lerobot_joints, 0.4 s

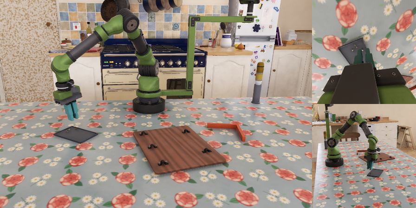R joints 22 41 -43 98 -131 -73 -101, 250 -330 60, -9 11 -99, -71 69 14, 12. Camera 1259 -83 433, -95 9 -31, 9 100 1
{"j1.pos": 21.5, "j2.pos": 40.9, "j3.pos": -42.7, "j4.pos": 97.9, "j5.pos": -130.9, "j6.pos": -72.7, "j7.pos": -100.7, "grip.pos": 13}

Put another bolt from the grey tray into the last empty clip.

{"j1.pos": 22.4, "j2.pos": 44.4, "j3.pos": -41.6, "j4.pos": 98.6, "j5.pos": -130.1, "j6.pos": -68.0, "j7.pos": -103.2, "grip.pos": 13}
